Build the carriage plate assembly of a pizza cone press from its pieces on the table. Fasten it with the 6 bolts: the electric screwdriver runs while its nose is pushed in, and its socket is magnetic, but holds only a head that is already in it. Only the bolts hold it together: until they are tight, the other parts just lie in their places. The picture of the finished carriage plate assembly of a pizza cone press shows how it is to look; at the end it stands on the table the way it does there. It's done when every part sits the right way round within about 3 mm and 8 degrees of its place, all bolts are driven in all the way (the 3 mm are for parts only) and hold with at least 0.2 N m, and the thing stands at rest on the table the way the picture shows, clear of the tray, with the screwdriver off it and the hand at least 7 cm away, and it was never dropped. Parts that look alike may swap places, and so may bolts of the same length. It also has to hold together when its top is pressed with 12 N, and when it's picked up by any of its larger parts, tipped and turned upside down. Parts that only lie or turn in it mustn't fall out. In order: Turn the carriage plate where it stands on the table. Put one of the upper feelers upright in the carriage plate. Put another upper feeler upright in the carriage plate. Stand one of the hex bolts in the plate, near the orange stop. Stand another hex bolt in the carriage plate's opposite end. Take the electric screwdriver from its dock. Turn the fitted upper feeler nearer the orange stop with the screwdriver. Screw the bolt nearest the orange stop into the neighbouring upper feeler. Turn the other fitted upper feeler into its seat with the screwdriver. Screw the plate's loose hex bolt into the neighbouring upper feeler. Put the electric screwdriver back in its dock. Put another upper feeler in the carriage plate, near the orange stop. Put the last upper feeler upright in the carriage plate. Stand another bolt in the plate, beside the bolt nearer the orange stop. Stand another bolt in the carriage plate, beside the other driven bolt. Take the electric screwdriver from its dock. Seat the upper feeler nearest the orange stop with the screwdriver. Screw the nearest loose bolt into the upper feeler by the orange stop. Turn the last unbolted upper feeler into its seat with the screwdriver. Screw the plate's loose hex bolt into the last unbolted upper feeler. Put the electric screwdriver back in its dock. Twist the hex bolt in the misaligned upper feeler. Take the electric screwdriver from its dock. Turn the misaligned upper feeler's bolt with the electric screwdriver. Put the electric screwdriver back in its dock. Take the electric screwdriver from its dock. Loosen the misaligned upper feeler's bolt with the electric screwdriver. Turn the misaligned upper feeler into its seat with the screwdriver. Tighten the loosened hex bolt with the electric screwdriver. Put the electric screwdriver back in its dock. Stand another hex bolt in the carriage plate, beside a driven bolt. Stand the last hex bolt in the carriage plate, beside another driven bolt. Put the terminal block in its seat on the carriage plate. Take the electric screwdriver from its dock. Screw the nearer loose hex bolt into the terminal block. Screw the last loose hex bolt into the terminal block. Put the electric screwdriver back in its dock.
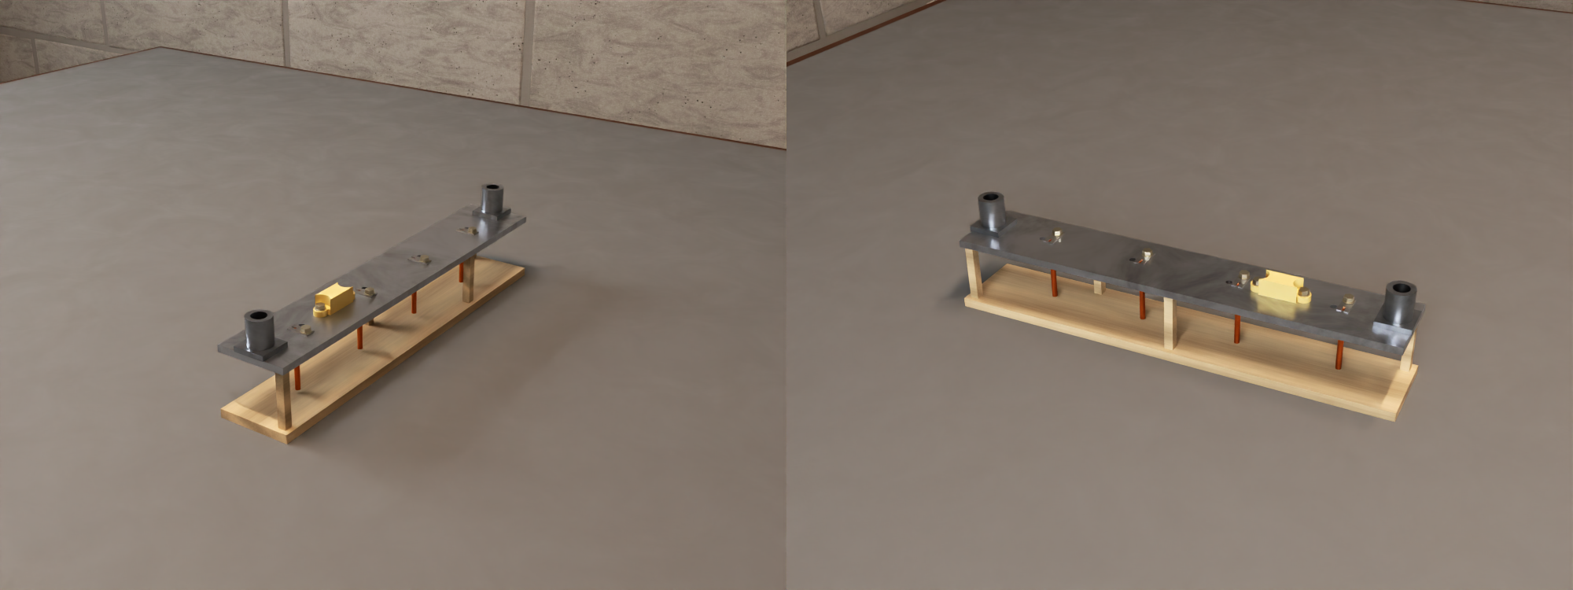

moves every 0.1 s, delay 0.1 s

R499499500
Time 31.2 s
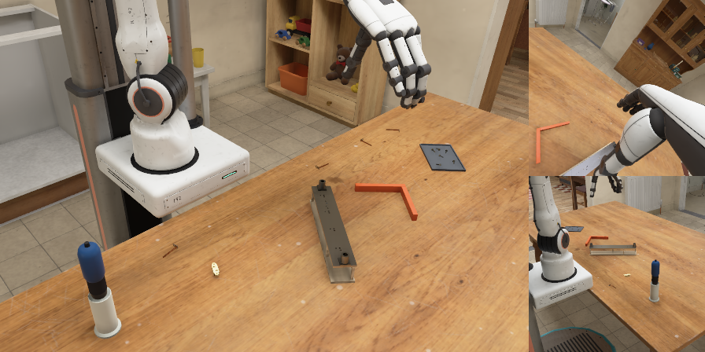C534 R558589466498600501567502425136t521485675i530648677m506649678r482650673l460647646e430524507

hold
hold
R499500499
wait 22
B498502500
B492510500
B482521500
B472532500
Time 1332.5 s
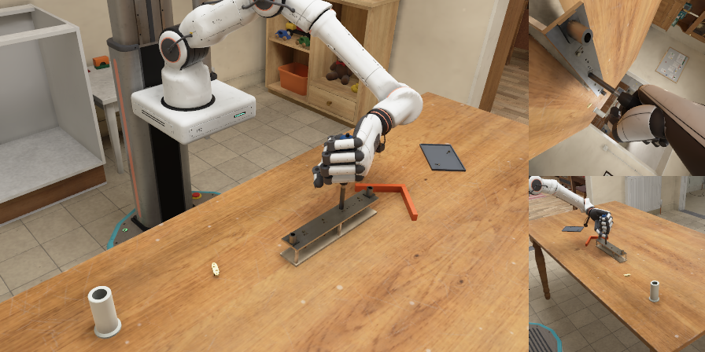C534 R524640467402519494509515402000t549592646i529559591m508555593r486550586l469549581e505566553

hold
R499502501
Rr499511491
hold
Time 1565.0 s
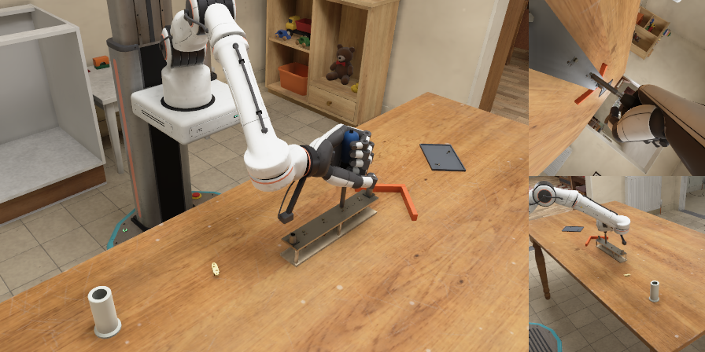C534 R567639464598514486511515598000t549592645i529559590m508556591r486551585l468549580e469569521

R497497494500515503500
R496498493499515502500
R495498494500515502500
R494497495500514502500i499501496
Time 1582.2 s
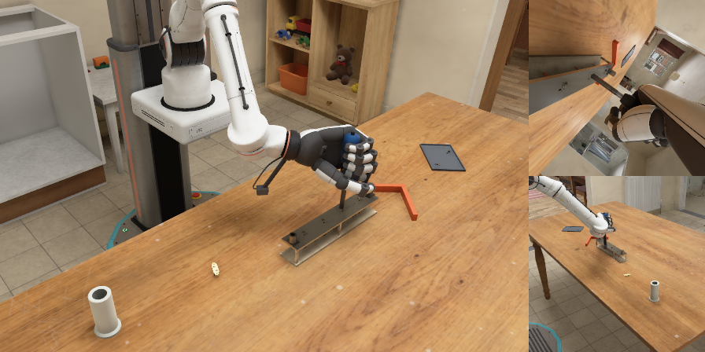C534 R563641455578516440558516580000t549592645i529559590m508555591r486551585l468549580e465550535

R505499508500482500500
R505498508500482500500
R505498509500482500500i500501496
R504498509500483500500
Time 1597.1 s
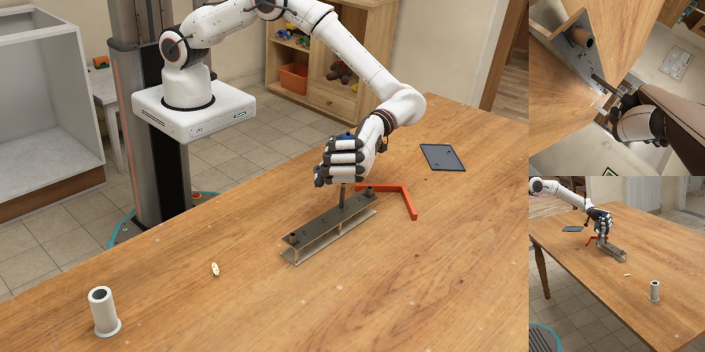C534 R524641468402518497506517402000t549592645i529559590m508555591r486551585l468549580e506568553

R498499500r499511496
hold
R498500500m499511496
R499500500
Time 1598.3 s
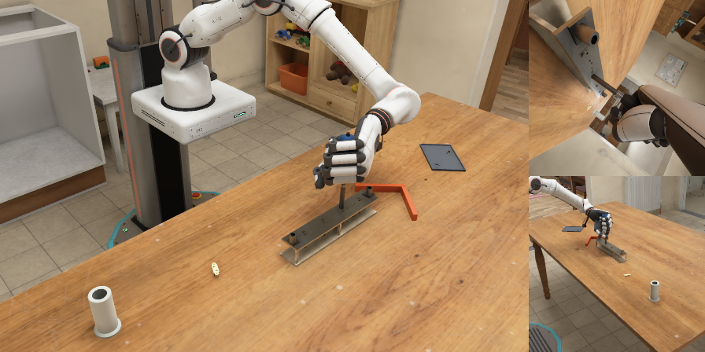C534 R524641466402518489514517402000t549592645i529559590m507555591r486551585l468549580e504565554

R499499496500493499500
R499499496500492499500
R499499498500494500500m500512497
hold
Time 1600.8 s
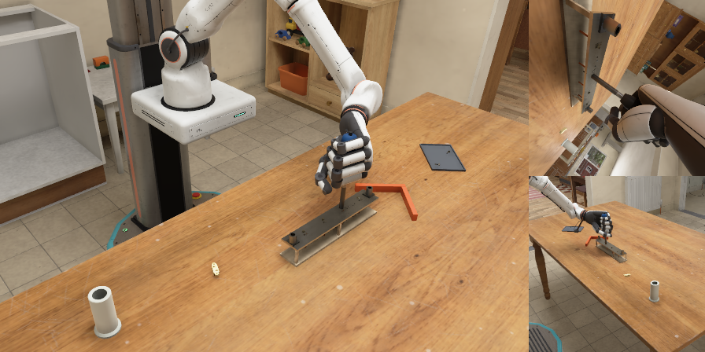C534 R528641457418515445557515419000t549592645i529559590m508555591r486551585l468549581e495550560

R503499492500483499500r499510495
R504499493500483499500
R504499493500483499500
R505499493501483499500
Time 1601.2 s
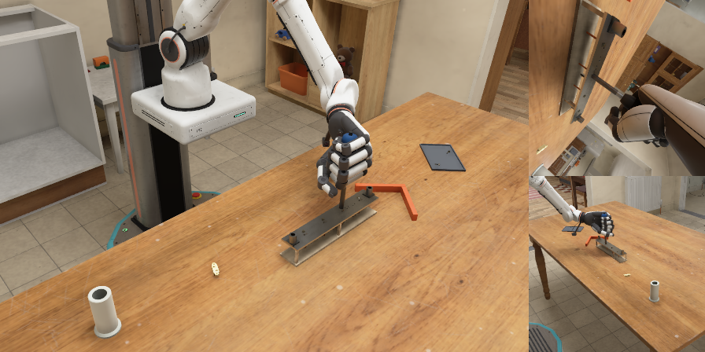C534 R531641453434515426575515436000t549592645i529559590m508555591r486551585l468549581e488544561

R506498494501483499500
R506498495500483499500l500507490
R506499495500483498500m500511496
R507499495501483498500
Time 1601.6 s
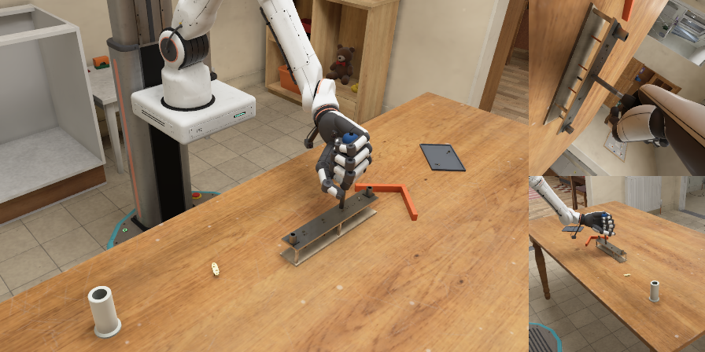C534 R536640450454515412589515456000t549592645i529559590m508555591r486551584l468549580e481540561

R507499495501483499500i500501496
R508498496500483499500
R508498497501483499500
R508498497501483499500
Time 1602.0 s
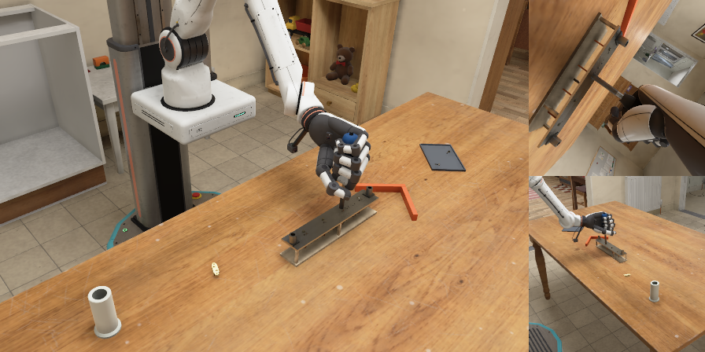C534 R541640448478515404597515480000t549592645i529559590m508555591r486551584l468549580e476538559

R508498498500483499500r498511496
R508498499501484499500
R505499499501489499500
Rl501507491
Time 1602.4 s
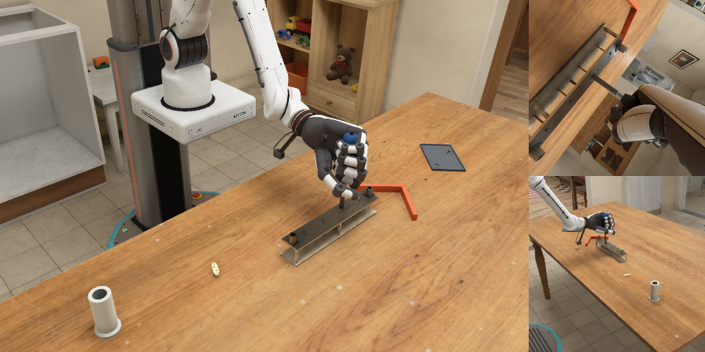C534 R546640448502515401599516504000t549592645i529559590m508555591r486551584l468548580e471538556

hold
hold
R500498501
R503498501500495499500
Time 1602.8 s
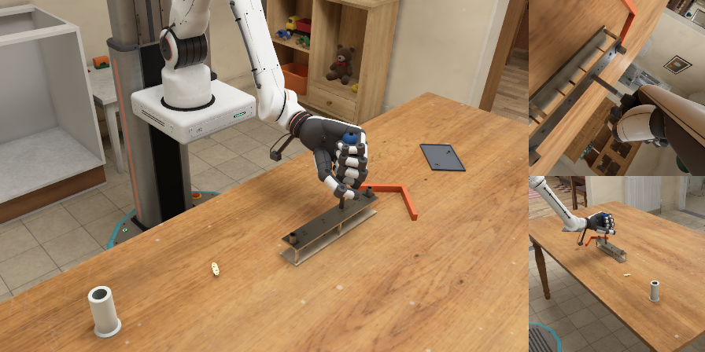C534 R546641447506516401599515508000t549592645i529559590m508555591r486551584l469549580e470538555

R507498501501488499500m499512497
R509499500501484500500
R510499501501482500500l500507491
R509499502501482499500
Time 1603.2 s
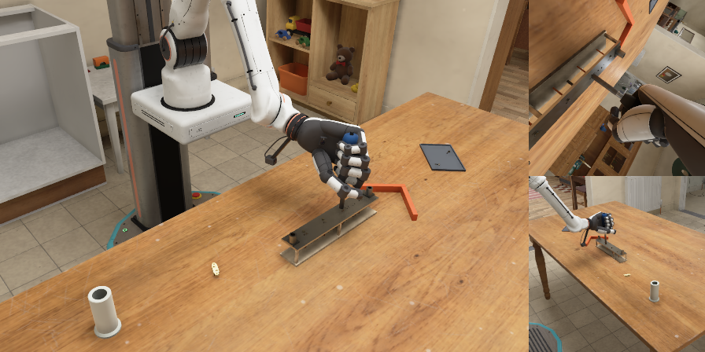C534 R550640448521515403596516523000t549592645i529559590m508555591r486551584l469549580e468538552

R509499502501483499500
R509500502502483499500i500501495r499511496
R509500503502483499500
R508499504501482499500
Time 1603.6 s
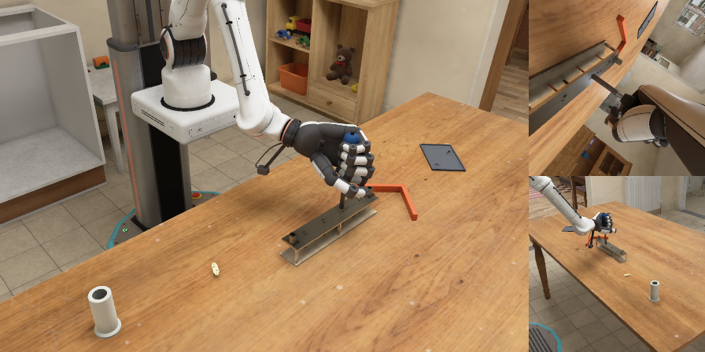C534 R555640449543515411588516545000t549592645i529559590m508555591r486551585l468549580e465541546

R508499505501482499500
R508499505501483499500
R508499506500483500500
R508500507500483500500
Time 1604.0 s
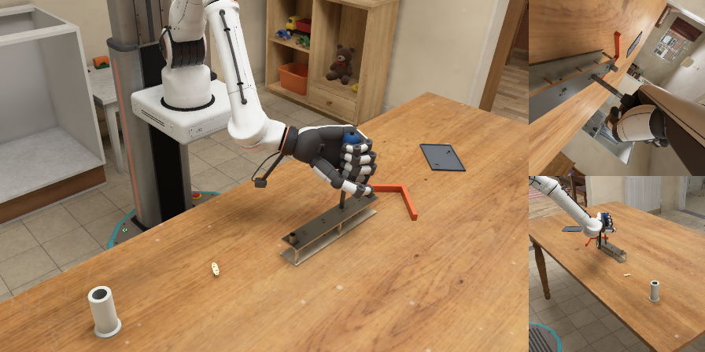C534 R560641452568516428570515570000t549592645i530559590m508555591r487551585l468549580e464546539

R507499507501483499500
R506499507501483499500
R506499508500483499500i499501495r498511496
R506499508500483500500
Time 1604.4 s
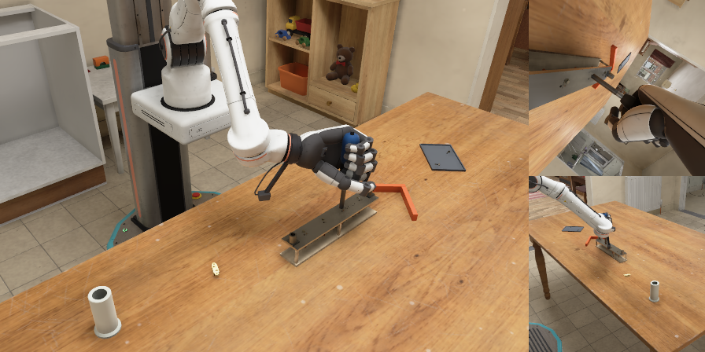C534 R564641457584516448549515586000t549592645i530560590m508555591r487551585l468549580e465553532

R506499508501483500500
R505499509501483499500
R504498510500483499500
R504498510500483499500
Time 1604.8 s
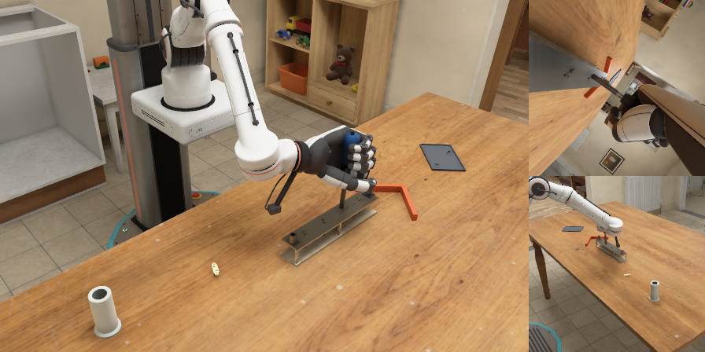C534 R566641462595516473525515596000t549592645i529560590m508555591r486551585l468549580e467562525

R504499510500483500500
R503499510500483500500
R502499510500483499500
R501499508500487499500
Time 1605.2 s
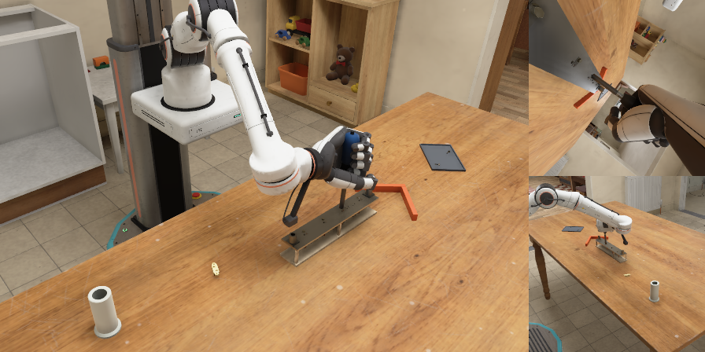C534 R567641467599516499499515599000t549592645i529560590m508555591r486551585l468549580e471574519

hold
hold
Ri500500496
hold
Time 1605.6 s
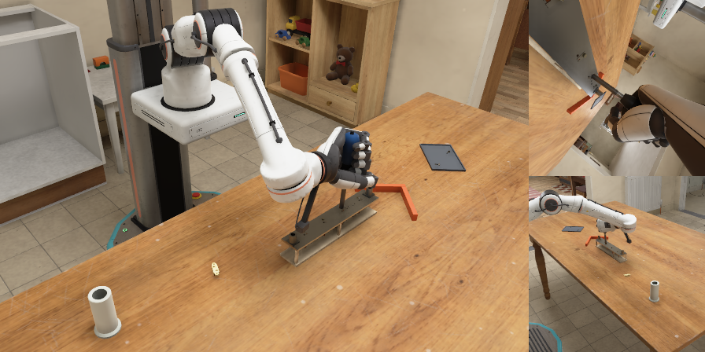C534 R567641470598516510488515598000t549592645i529559590m508555591r486551585l468549580e473580517

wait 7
Rm499511496
hold
hold
hold
hold
hold
hold
R500498502
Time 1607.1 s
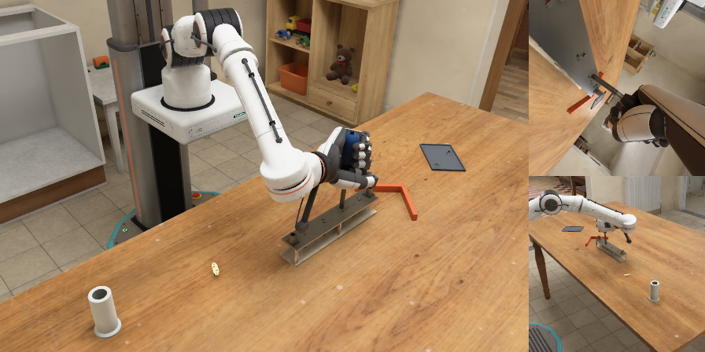C534 R567641470598516510488515598000t549592645i529559590m508555591r486551585l468549580e473580517

R499497501
R499495500m499512497
R499494498501504500500
R499494496501509501500
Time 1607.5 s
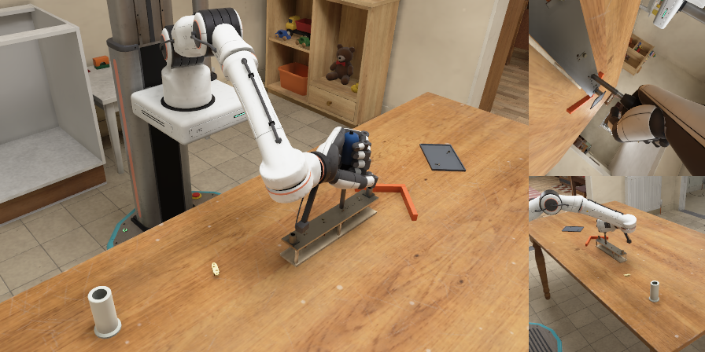C534 R567640470598515510488516598000t549592645i529559590m508555591r486551585l468549580e473580517

R498497494500512501500i499501495l501508492
R497498493499514501500
R496497493500515501500
R495496493500515502500
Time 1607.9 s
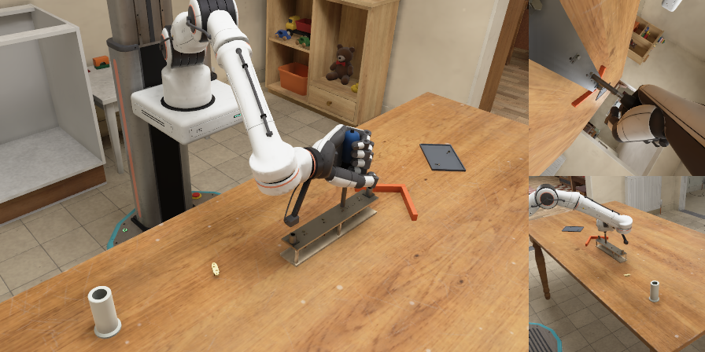C534 R567639466599514493504515599000t549592645i529559590m507556592r486551585l469549581e470571520

R495497493500514502500l500507491
R496498494500514502500
R496499495500514501500r498510495
R496498495500515501500
